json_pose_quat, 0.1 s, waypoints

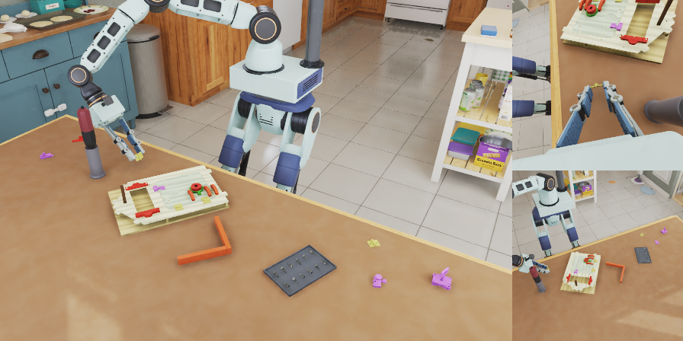R 511 -195 50, -3 63 -78, 100 1 -3, 27. Base. Camera 1351 789 773, -71 -44 -54, -53 85 0
{"arm": {"position": [0.511, -0.195, 0.050], "rotation": [0.247, -0.667, -0.667, -0.224], "gripper": 0.027}, "base": [0.000, 0.000, 0.000]}

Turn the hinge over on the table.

{"arm": {"position": [0.511, -0.193, 0.046], "rotation": [0.260, -0.660, -0.661, -0.246], "gripper": 0.023}}
